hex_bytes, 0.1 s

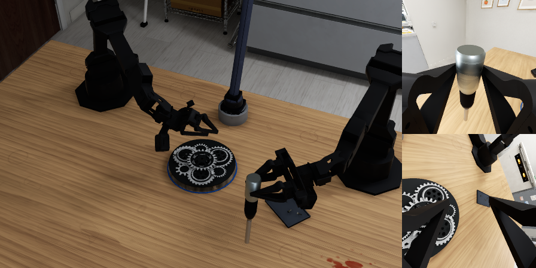R 8 1068 1156, 82 57 -3, 45 -68 -59, 60. L 103 924 817, -96 17 -22, -22 1 98, 35. Camera 1231, -1 68 73, 100 1 0

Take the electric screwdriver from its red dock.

7DE8637C875980192815F80590087A793804813A05
